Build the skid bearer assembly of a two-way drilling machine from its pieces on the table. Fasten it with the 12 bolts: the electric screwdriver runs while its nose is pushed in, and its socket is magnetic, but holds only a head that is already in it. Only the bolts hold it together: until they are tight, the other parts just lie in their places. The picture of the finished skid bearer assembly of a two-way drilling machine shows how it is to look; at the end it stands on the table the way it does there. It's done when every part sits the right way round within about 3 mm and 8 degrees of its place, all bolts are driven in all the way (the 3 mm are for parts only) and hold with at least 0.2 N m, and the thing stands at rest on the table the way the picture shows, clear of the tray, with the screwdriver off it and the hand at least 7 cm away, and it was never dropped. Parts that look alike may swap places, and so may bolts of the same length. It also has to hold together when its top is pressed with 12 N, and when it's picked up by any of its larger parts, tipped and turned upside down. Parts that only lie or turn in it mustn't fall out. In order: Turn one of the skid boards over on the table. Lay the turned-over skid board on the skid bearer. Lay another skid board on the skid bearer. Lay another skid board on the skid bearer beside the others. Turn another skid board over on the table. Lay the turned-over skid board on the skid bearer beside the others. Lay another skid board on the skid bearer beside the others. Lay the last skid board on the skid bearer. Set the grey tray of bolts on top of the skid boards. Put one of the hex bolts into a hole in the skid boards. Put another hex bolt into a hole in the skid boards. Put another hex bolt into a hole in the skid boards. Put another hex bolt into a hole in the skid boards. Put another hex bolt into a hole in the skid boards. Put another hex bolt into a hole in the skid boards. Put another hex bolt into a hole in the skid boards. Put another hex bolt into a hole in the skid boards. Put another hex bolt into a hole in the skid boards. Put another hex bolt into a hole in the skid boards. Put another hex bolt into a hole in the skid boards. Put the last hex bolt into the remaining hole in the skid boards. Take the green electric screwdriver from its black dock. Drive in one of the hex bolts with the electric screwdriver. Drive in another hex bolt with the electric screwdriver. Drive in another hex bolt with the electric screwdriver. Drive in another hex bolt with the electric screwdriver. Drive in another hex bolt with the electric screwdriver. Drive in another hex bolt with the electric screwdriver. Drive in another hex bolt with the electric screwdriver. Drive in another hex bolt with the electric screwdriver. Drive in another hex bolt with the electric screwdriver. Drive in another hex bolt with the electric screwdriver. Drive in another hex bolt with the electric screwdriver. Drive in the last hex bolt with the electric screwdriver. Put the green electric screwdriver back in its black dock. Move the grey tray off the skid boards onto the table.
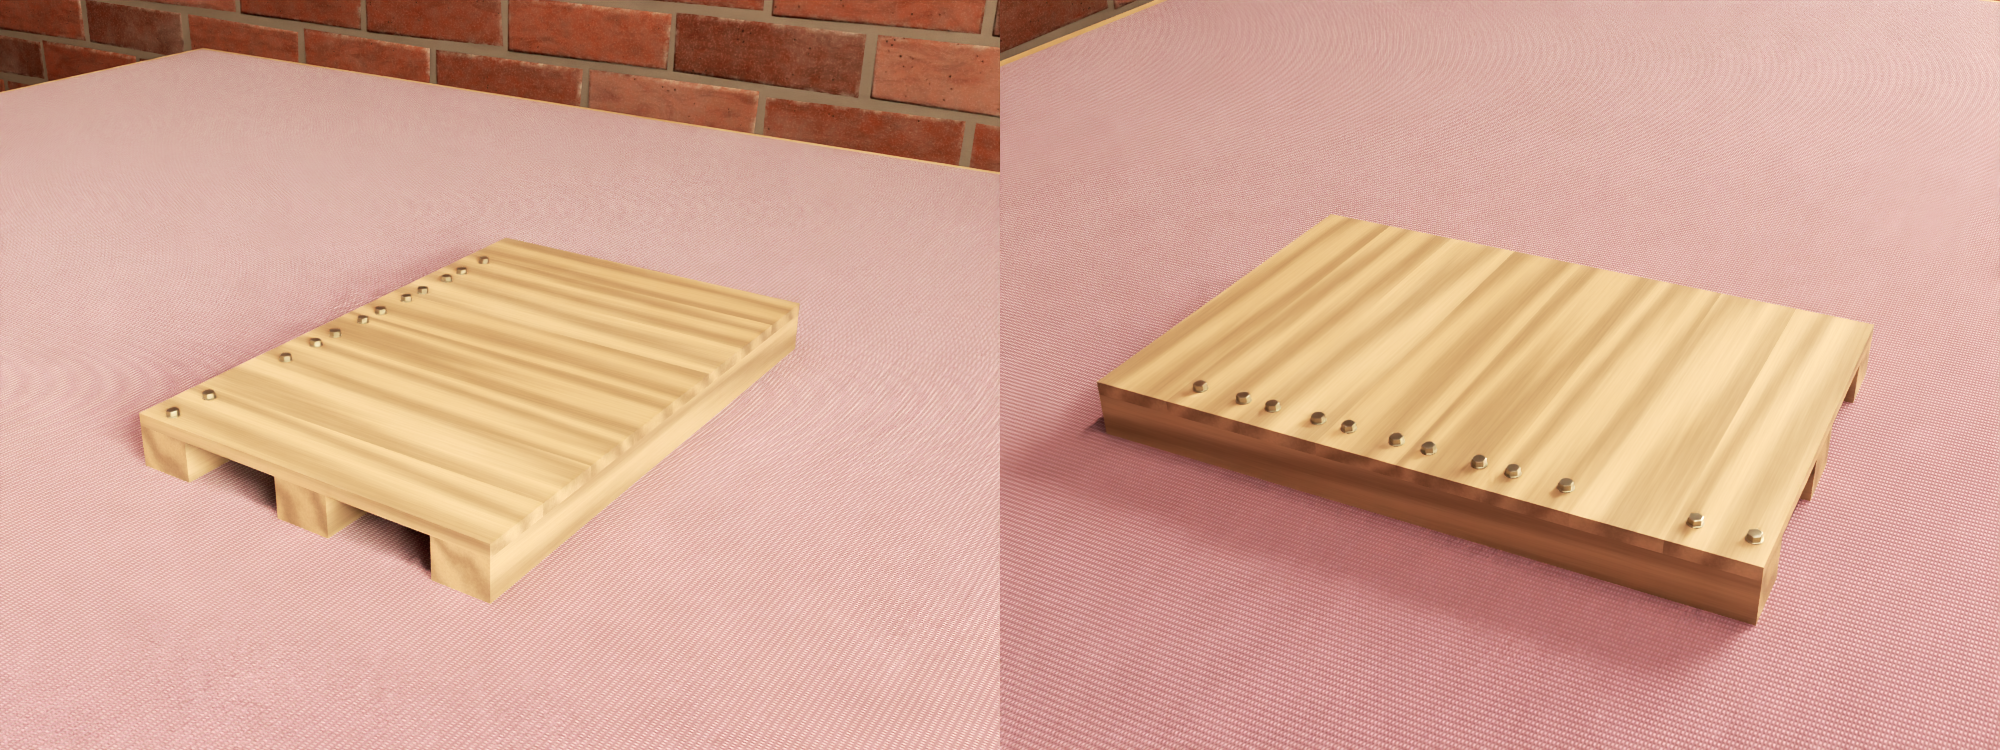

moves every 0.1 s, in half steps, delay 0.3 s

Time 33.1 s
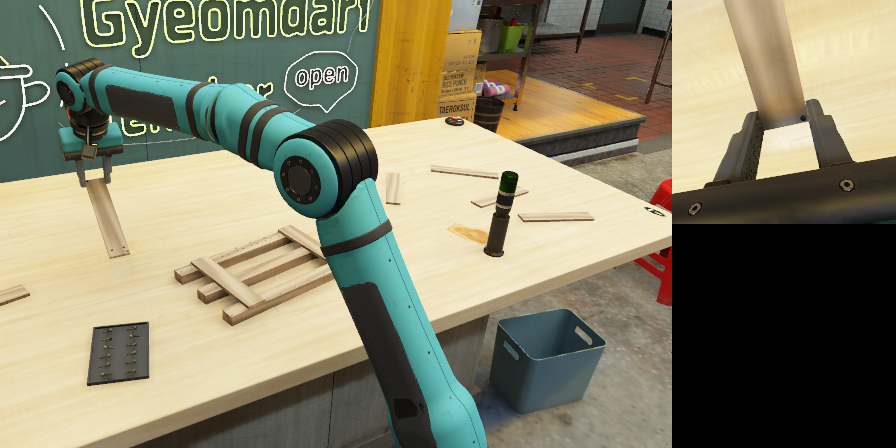C528 R385637544484592535410502456038

R528464498580536517500
R528484496581536514500
R528500496585534510500
R526510491586532506500
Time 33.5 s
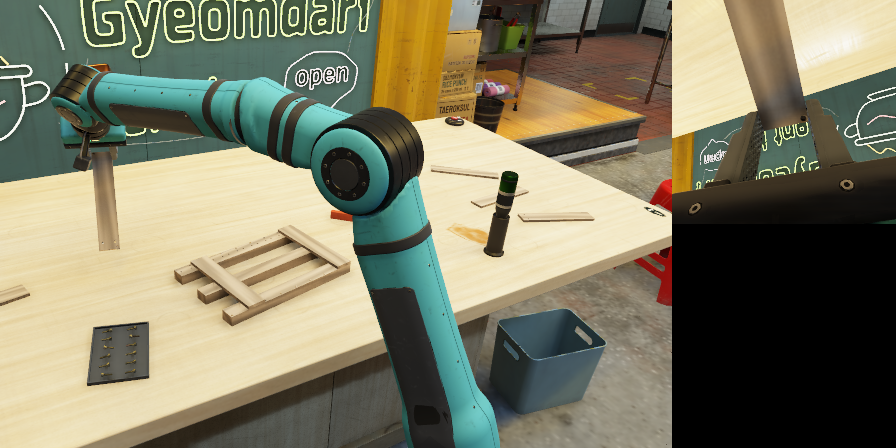C528 R390624543485566574402502478038

R519520485588526505500
R513530479591518504500
R507540471592510500500
R502552459584504498500
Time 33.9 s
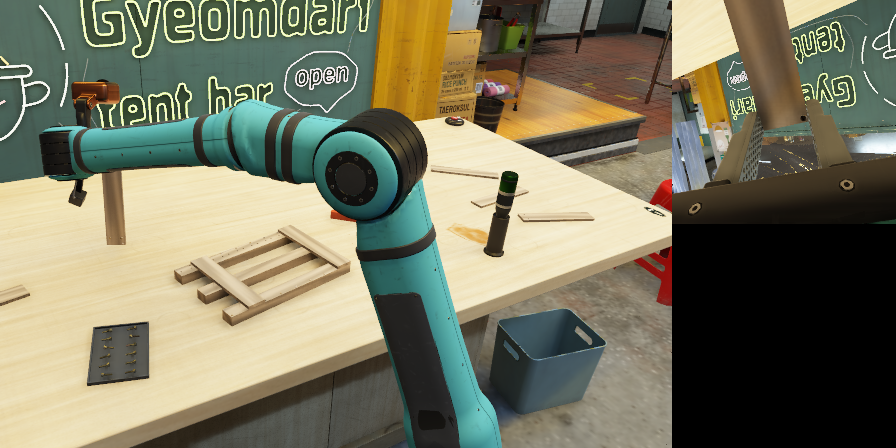C528 R394625543499525597400502498038

R498560443568500497500
R496564428
R497560418506500500500
R498558414472502502500
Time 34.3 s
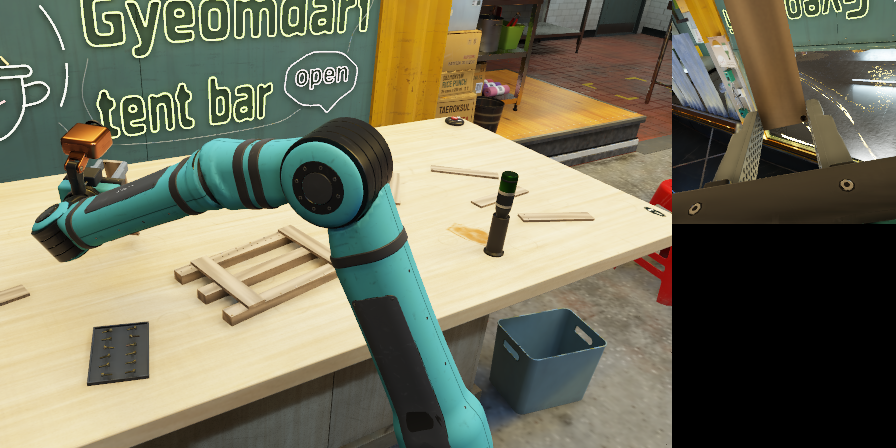C528 R395631538505477597400500505038

R500558416443502502500
R499560425424502505500
R498558435413500506500
R498554443407500506500
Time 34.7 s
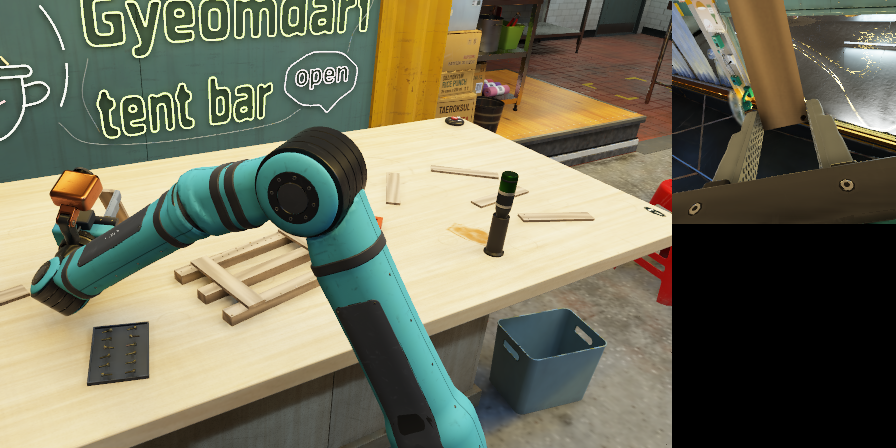C528 R394642525504474596400500504039

R498550451405500505500
R499550454405500505500
R500550458407500506500
R503552461407500506500
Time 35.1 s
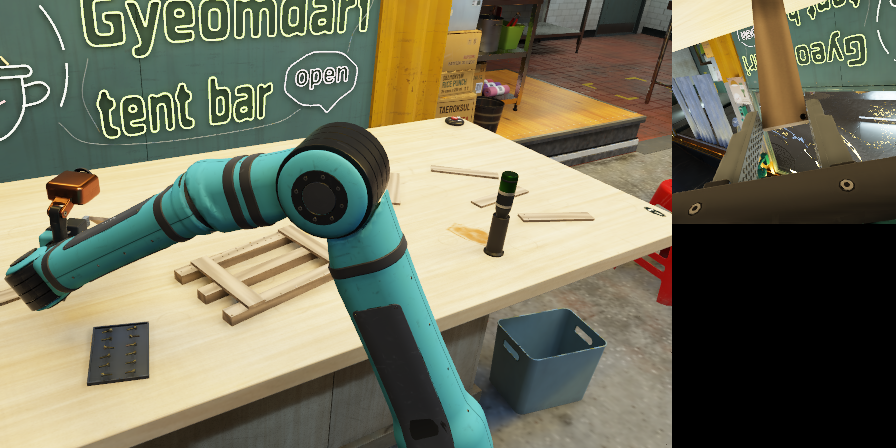C528 R394652514505521598400500505038

R504554464406500508500
R503556468406500508500
R500560471406500508500
R499562475408500506500
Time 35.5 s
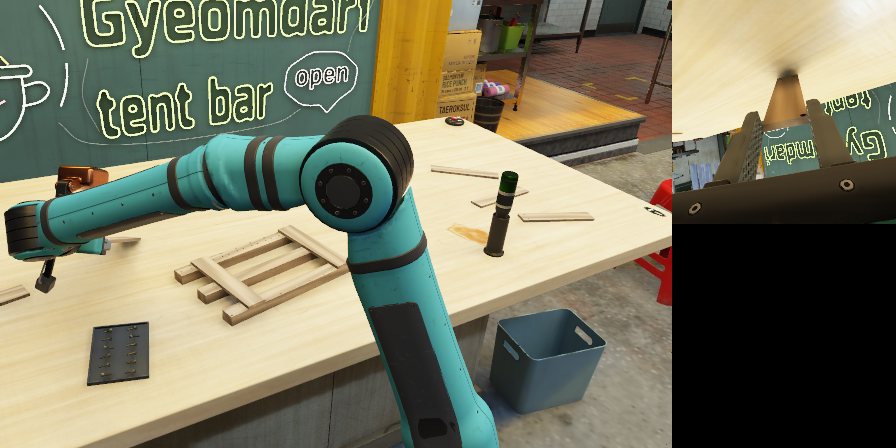C528 R394662507504572569400501505038

R499562477415500504500
R499558481430500504500
R500548485449500504500
R503536490468500503500
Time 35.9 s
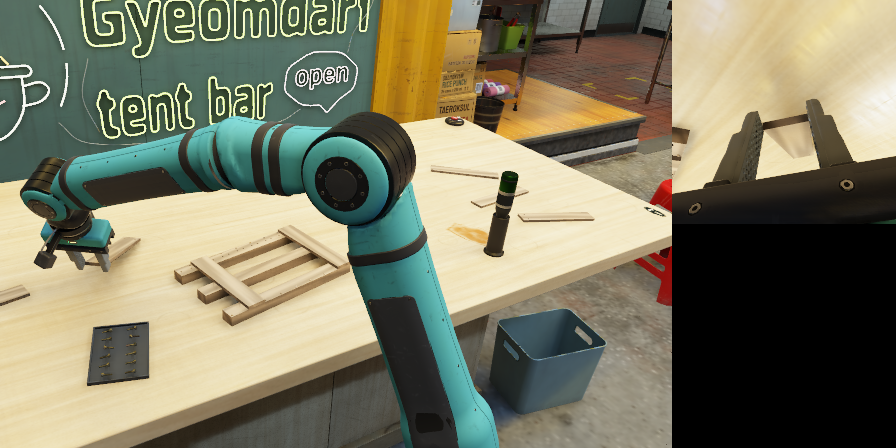C528 R394671503501595531400500505038

R504524493483500501500
R505514497
hold
R504500499498500499512
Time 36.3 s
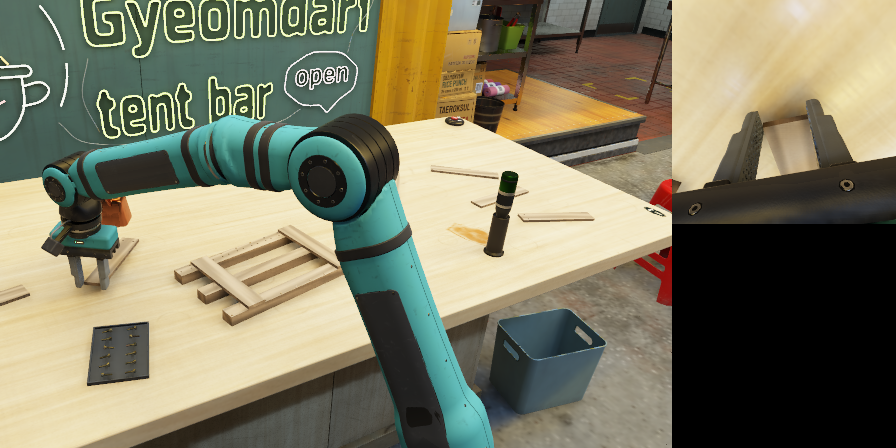C528 R393679501499600503400499505038

hold
R502498501500500500500
R502498501
hold
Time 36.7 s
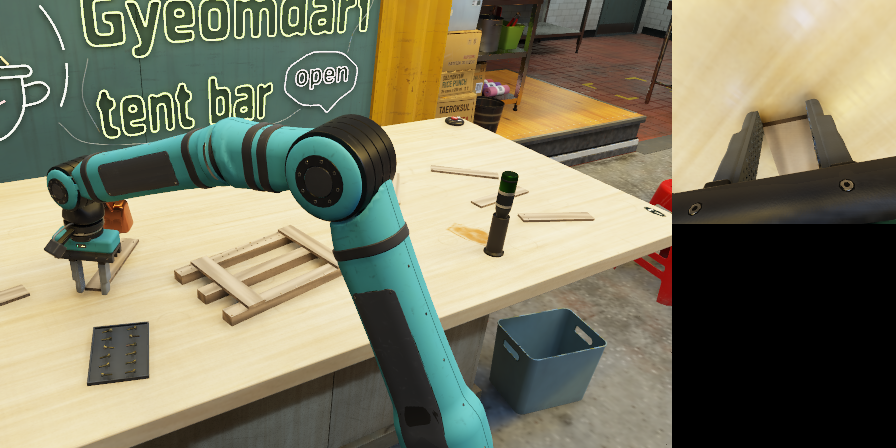C528 R393680500500600501400500505050

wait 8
R502490501
R503482505500500500520
R502470521
R504460543
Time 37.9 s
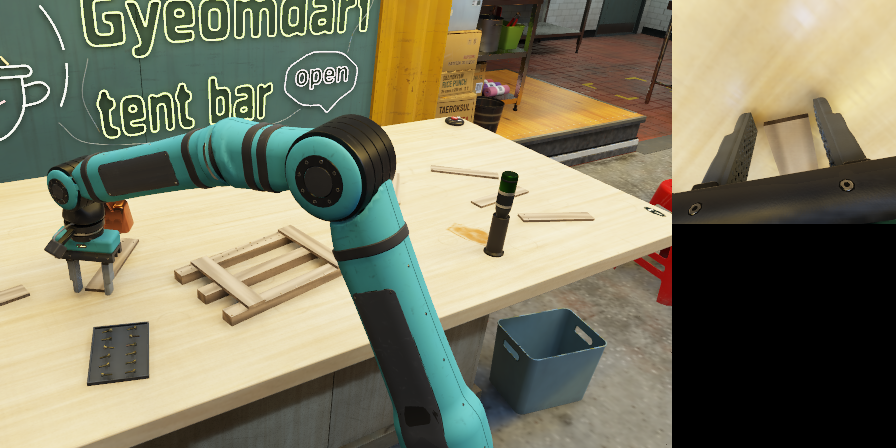C528 R393680501500600501400500505050

R506452571
R510450595
R512454616
R511462626
